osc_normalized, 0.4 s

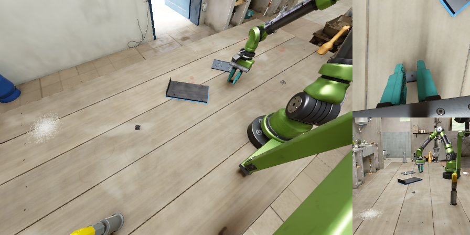R 314 -82 49, -7 24 -97, 96 27 0, 21. Camera 37 463 531, 43 -28 -85, -55 -84 0

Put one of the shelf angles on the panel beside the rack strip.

[-0.022, 0.084, 0.007, 0.483, 0.241, 0.471, 0.58]
